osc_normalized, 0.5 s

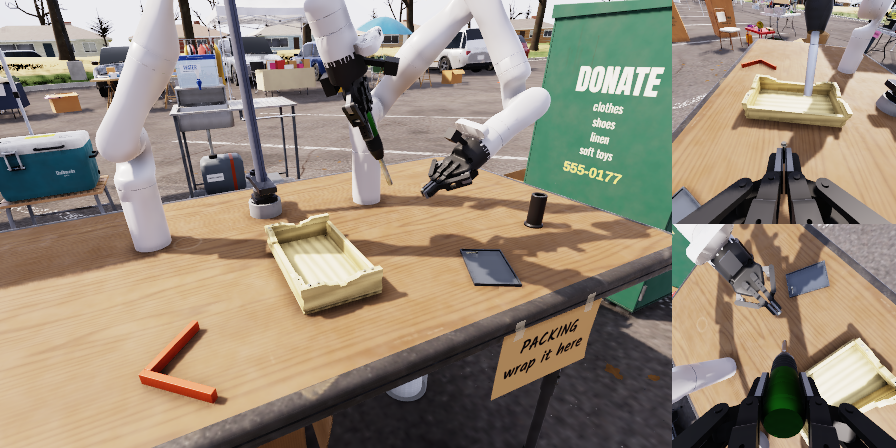R 400 148 321, -7 40 -92, 73 -60 -32, 32. L 422 307 160, -1 -85 -53, -100 -3 8, 2. Camera 1073 -218 460, -83 35 -43, 41 91 -4

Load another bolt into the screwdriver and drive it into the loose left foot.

[0.085, 0.289, -0.016, 0.014, -0.140, 0.160, 0.99, -0.015, -0.014, 0.013, -0.033, -0.062, -0.027, 1.00]
